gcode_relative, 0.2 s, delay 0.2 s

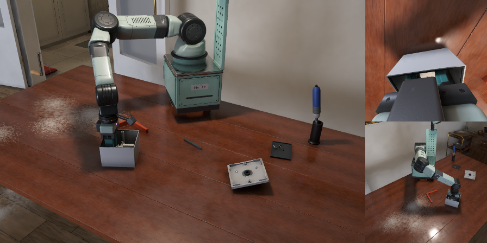R 390 312 38, 1 1 -100, -28 -96 -1, 39. Camera 419 1519 820, -21 -85 -49, -97 24 1

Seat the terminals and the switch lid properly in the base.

G91 G1 X-0.1 Y0.5 Z1.7 A0.0 B0.0 C0.0 S28.8
